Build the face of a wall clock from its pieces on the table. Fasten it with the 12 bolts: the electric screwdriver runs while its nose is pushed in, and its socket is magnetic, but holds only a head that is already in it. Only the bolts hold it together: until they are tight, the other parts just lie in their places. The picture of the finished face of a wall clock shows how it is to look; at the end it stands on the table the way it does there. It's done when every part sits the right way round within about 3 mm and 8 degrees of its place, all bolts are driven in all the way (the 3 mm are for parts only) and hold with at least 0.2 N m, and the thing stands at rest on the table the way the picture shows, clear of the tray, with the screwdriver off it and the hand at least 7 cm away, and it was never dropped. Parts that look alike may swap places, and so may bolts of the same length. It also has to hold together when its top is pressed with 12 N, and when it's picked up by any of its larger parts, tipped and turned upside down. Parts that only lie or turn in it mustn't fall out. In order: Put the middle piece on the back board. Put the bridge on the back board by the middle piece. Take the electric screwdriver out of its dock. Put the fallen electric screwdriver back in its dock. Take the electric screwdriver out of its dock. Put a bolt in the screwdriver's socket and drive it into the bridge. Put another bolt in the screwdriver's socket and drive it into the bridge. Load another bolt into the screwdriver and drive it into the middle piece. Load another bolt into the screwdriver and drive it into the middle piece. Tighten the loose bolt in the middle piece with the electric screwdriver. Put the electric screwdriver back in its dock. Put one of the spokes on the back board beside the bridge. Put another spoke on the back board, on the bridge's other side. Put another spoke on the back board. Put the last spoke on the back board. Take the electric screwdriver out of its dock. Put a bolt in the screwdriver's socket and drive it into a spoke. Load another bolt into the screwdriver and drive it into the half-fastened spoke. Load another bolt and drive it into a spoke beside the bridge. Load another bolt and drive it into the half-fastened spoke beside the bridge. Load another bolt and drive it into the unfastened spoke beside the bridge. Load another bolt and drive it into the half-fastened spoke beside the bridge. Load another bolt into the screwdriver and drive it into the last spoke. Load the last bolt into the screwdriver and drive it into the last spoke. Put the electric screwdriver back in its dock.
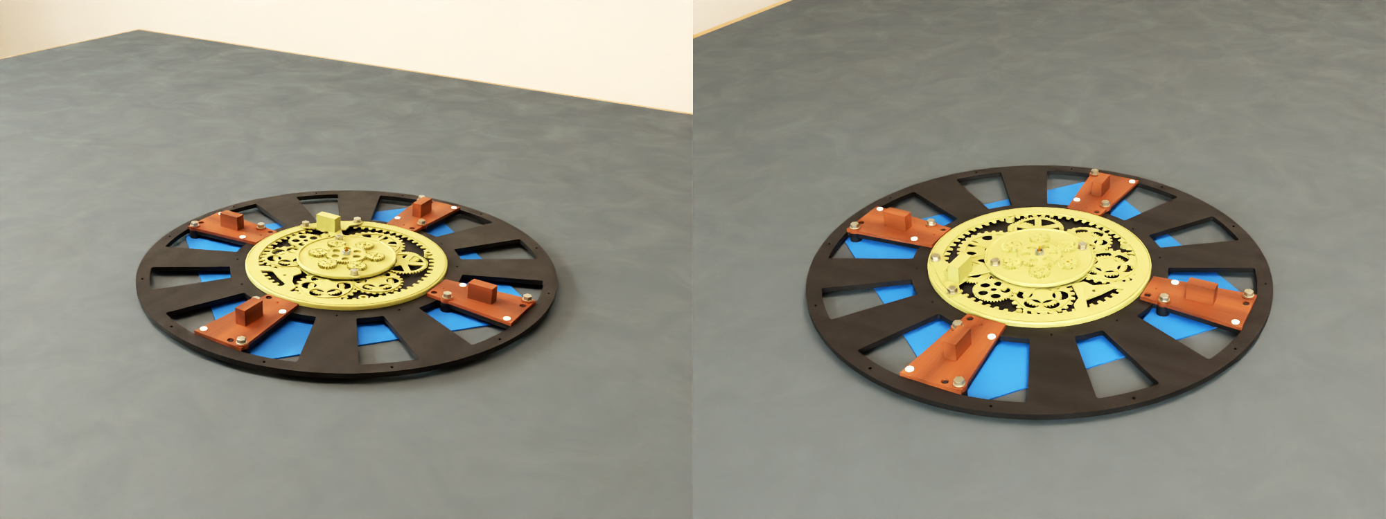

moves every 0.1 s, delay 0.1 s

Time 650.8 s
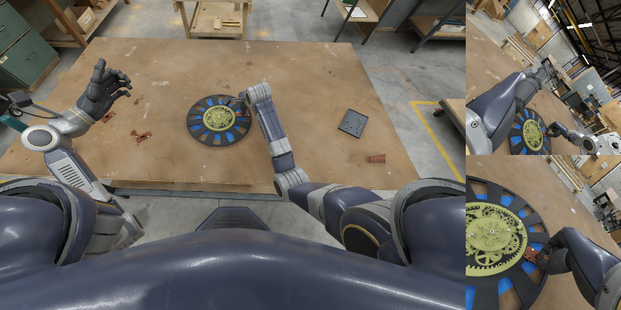C564 R512641377500600503484497599000t516539624i517557625m507545563r490543556l478542551e546620284 L425579345594503533533505406000t564404580i523420604m505416611r487422605l468431591e421625250 E500564

hold
hold
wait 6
Ri501488495
hold
Ri502488496
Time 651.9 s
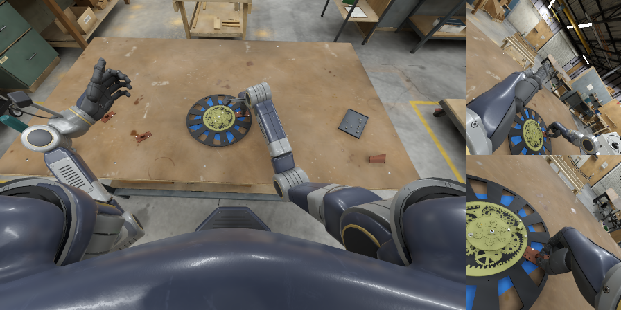C564 R512642377500600503484497599000t516539624i516556625m507545563r490543556l478542551e546620284 L425579345594503533533505406000t564404580i523420604m505416611r487422605l468431591e421625250 E500564

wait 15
Rt501509497i501490496
Rt501503499i501496499
R501499499t500499500i500501500
Rt500498500i500502500
Rt500497500i499503500
Rt500497500i499503500
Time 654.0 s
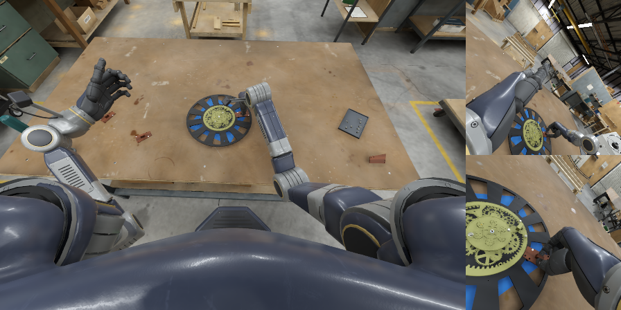C564 R512642377500600503484497599000t515537624i516559625m507545563r490543556l478542551e546620284 L425579345594503533533505406000t564404580i523420604m505416611r487422605l468431591e421625250 E500564

Ri500503500
R500499499t500497500i500501500m500500501r500500501
hold
Rm500499505r500498504l500498504
R501498499t500499500m500500506r500497506l500497505
